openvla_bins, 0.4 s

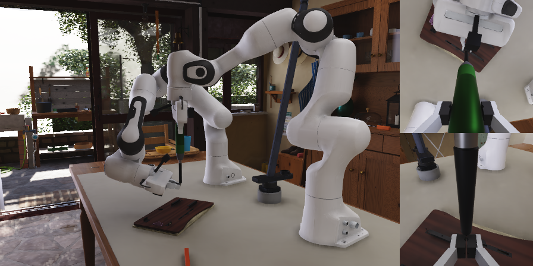R -86 200 1295, 96 27 -4, -8 14 -99, 2. L -74 -12 1264, 0 99 14, -15 -14 98, 33. Camera 487, -1 -99 -14

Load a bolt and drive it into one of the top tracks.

128 128 128 128 128 128 1 128 128 128 128 179 135 0
